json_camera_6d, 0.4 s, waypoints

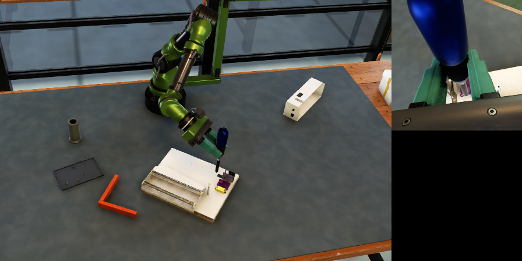R 77 62 1508, 75 66 8, -47 60 -65, 30. Camera 1243, 7 -73 -68
{"arm": {"position": [0.077, 0.062, 1.508], "rotation": [0.473, -0.448, -0.759, -0.466, 0.604, -0.647], "gripper": 0.030}}

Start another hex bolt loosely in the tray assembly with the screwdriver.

{"arm": {"position": [0.086, 0.078, 1.525], "rotation": [0.472, -0.491, -0.732, -0.449, 0.581, -0.679], "gripper": 0.020}}
